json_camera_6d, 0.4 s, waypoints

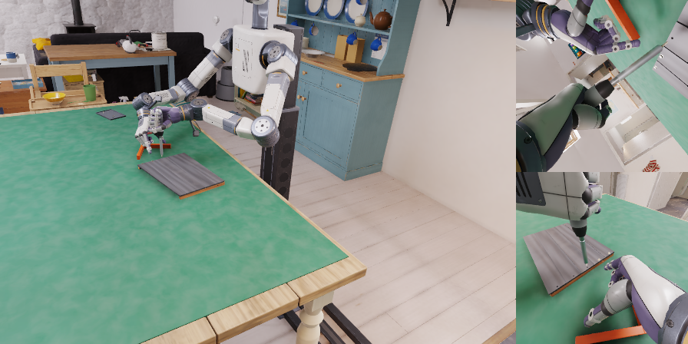R -448 -114 1645, 50 83 25, -31 44 -84, 72, tips 15 -12 123, 15 106 124, 6 44 74, -10 40 66, -21 38 59. L -429 -174 1466, -48 47 -74, 87 18 -46, 0, tips 35 -64 103, 20 -38 68, 5 -37 67, -10 -33 62, -22 -32 59. Base. Camera 733, 6 -88 -46
{"right": {"position": [-0.448, -0.114, 1.645], "rotation": [0.807, -0.341, -0.482, -0.315, 0.443, -0.839], "gripper": 0.072, "thumb": [0.015, -0.012, 0.123], "index": [0.015, 0.106, 0.124], "middle": [0.006, 0.044, 0.074], "ring": [-0.010, 0.040, 0.066], "little": [-0.021, 0.038, 0.059]}, "left": {"position": [-0.429, -0.174, 1.466], "rotation": [0.084, 0.863, 0.499, 0.871, 0.180, -0.458], "gripper": 0.000, "thumb": [0.035, -0.064, 0.103], "index": [0.020, -0.038, 0.068], "middle": [0.005, -0.037, 0.067], "ring": [-0.010, -0.033, 0.062], "little": [-0.022, -0.032, 0.059]}, "base": [0.000, 0.000, 0.000]}

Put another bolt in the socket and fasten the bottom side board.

{"right": {"position": [-0.448, -0.115, 1.645], "rotation": [0.807, -0.341, -0.482, -0.315, 0.443, -0.839], "gripper": 0.072, "thumb": [0.015, -0.012, 0.123], "index": [0.015, 0.105, 0.124], "middle": [0.006, 0.044, 0.074], "ring": [-0.010, 0.040, 0.066], "little": [-0.021, 0.039, 0.058]}, "left": {"position": [-0.430, -0.171, 1.468], "rotation": [0.085, 0.860, 0.503, 0.870, 0.181, -0.458], "gripper": 0.000, "thumb": [0.034, -0.066, 0.102], "index": [0.021, -0.046, 0.056], "middle": [0.005, -0.045, 0.057], "ring": [-0.010, -0.042, 0.056], "little": [-0.022, -0.042, 0.048]}, "base": [0.000, 0.000, 0.000]}
